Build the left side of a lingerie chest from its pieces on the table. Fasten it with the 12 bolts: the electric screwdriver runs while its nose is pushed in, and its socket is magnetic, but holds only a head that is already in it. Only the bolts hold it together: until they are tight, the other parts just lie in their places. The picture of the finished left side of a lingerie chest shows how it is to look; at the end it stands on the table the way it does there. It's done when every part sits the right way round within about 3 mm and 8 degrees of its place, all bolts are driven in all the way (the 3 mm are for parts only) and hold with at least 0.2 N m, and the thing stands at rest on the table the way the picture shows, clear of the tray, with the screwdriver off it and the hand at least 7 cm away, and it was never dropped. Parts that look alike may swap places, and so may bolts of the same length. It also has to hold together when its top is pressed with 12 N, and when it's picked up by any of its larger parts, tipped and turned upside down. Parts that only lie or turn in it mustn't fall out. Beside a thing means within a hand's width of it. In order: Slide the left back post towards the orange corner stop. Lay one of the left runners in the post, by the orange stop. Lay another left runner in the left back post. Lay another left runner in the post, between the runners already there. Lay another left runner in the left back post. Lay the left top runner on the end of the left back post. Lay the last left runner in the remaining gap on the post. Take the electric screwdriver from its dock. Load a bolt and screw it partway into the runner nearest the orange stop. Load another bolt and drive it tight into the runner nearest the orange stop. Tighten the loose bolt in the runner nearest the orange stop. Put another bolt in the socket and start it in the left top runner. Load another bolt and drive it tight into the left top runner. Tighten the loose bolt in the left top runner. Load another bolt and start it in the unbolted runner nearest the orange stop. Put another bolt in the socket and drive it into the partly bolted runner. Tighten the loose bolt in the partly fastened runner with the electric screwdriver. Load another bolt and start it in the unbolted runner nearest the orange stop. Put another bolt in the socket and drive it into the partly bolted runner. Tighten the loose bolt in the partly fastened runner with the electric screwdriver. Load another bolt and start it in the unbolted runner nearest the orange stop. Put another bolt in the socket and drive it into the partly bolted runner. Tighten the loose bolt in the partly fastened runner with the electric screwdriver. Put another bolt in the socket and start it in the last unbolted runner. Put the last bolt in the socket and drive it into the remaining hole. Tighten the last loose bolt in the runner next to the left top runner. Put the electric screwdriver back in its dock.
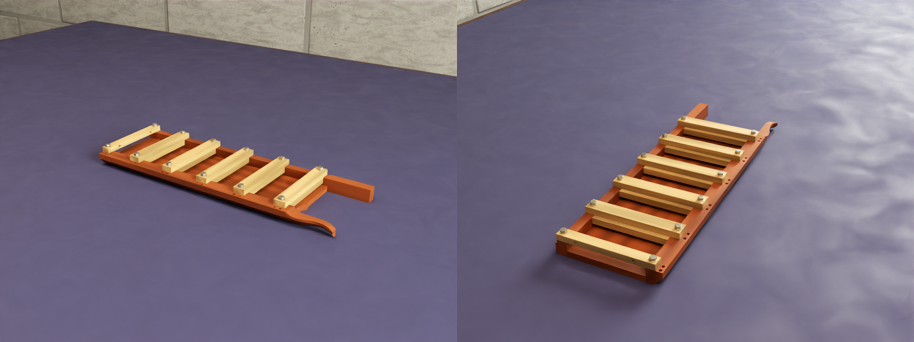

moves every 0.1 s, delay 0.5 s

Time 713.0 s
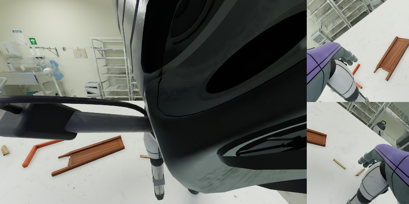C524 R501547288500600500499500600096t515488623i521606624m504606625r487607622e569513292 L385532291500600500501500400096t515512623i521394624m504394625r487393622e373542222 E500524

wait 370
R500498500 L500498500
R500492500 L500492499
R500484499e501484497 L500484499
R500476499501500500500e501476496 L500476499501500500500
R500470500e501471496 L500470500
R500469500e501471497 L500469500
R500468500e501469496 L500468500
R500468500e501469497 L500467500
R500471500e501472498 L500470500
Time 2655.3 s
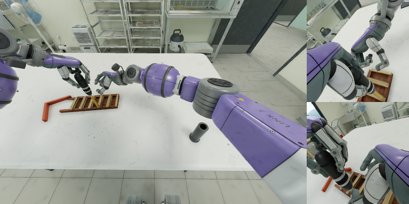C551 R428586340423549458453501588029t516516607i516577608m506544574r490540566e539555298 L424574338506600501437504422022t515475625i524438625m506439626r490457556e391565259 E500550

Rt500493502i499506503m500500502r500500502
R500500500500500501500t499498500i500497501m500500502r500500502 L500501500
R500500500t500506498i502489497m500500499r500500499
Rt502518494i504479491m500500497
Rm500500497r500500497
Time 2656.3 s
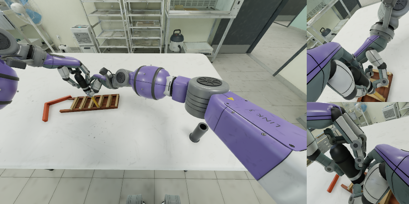C551 R422586336423548458453500588014t517526606i518567607m506544571r490541563e535554298 L424574338506600501437504422022t515475625i524438625m506439626r490457556e391565259 E500550

Rm500500497r500501498
Rm500501498r500501498
Rm500501498
Rm500501499r500501499
hold
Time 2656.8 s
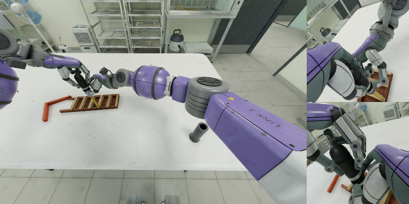C551 R422586336423548458453500588014t518527607i519566608m506544566r490541558e535554298 L424574337506600501437504422022t515476625i524438625m507439625r490457556e391565259 E500550

hold
hold
hold
hold
hold
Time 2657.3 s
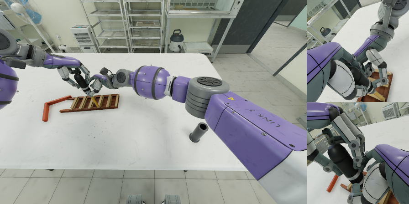C551 R422587336423548458453501588014t519526606i521566608m506545563r490543556e535554298 L424574337506600501437504422022t516476625i524438625m507439625r490457556e391565259 E500550

hold
hold
hold
hold
Rt501519491
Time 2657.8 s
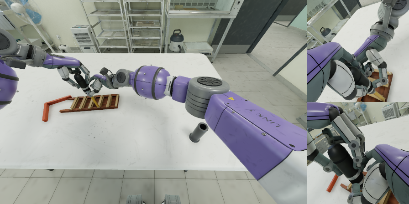C551 R422587336423548458453501588014t519527607i521566608m506545563r490543556e535554298 L424574337506600501437504422022t516476625i524438625m507439625r490457556e391565259 E500550

hold
hold
hold
hold
hold
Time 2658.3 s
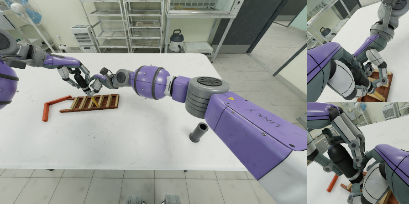C551 R422587336423548458453501588014t519527607i521566608m506545563r490543556e535554298 L424574337506600501437504422022t516476625i524438625m507439625r490457556e391565259 E500550

hold
hold
hold
hold
hold
hold
